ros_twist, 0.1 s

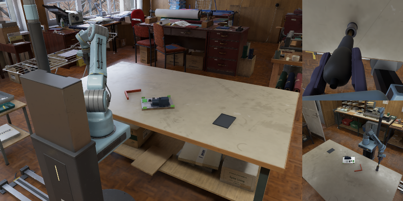R 502 480 1028, 24 7 -97, 32 -95 1, 34. Base. Camera -697 -812 1543, 75 49 -44, 53 -85 -2

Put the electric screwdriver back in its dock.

twist: {linear: {x: 0.000, y: 0.009, z: -0.103}, angular: {x: 0.00, y: 0.00, z: 0.00}}
gripper: {position: 0.020}
cmd_vel: {linear: {x: 0.000, y: 0.000}, angular: {z: 0.00}}
